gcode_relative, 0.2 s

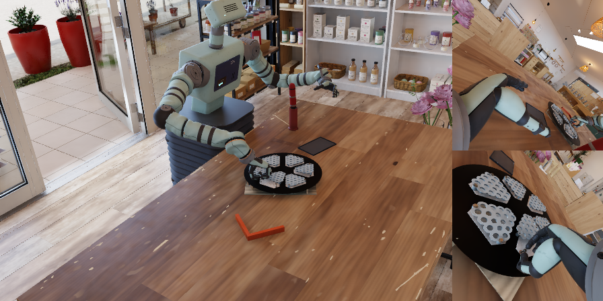R 535 -371 37, -3 -3 -100, 75 66 -4, 4, tips 15 27 91, 15 51 92, 6 37 62. L 476 295 155, 0 -100 -3, -100 0 10, 81, tips 13 10 103, 18 -88 105, 4 -90 106. Base. Camera 1387 -1623 1007, -55 68 -48, 80 60 -7

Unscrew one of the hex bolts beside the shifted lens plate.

T1 G91 G1 X-1.5 Y0.4 Z-0.1 A0.2 B-0.2 C-19.2 S4.3
